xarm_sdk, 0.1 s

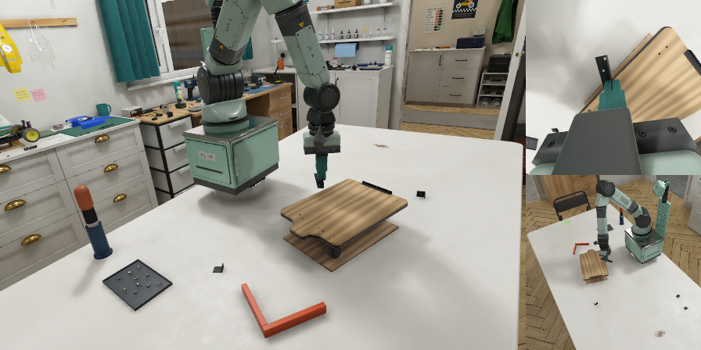R 336 -17 131, 0 0 -100, 83 56 0, 0. Camera 717 -763 517, -57 71 -41, 80 59 -8
arm.set_servo_cartesian([336.3, -17.1, 131.3, -179.8, 0.1, 124.1])
arm.set_gripper_position(0)

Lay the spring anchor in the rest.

arm.set_servo_cartesian([353.0, -51.4, 134.9, -179.8, 0.1, 133.6])
arm.set_gripper_position(3)
